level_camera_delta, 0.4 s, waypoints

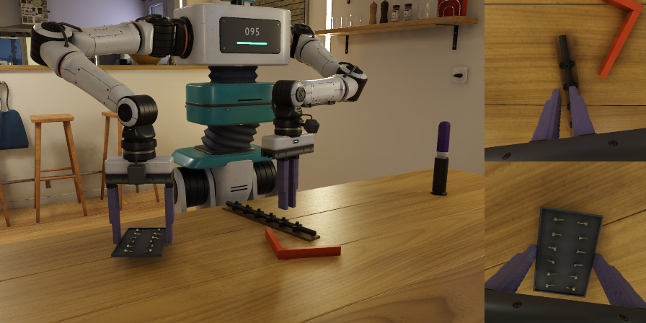R -205 340 878, 0 100 0, 100 0 3, 96. L 107 316 1033, 1 100 1, -77 1 -64, 15. Base. Camera 379, 0 20 98, 100 0 0

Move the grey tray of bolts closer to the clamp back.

R594469545500500500490 L578439565500518500500
